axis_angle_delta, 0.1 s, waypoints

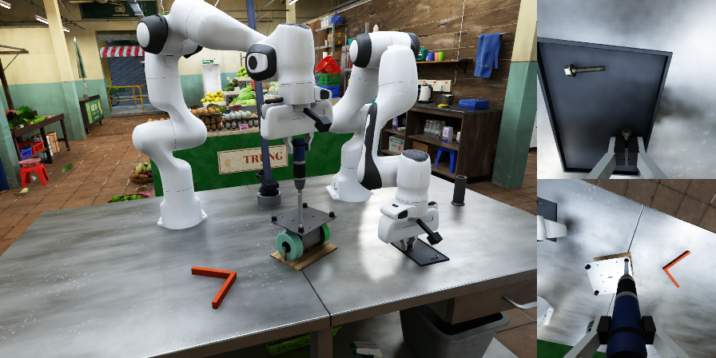R 510 -42 351, 1 1 -100, 31 -95 -1, 31. L 521 294 17, 1 0 -100, 12 -99 0, 3. Camera 1300 -319 541, -92 23 -31, 25 97 -5

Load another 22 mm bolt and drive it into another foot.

right position: 0.1 0.0 -0.8; gripper: 0.0
left position: 0.0 0.0 0.0; rotation: 0.71 0.71 0.03 0.7; gripper: 0.0
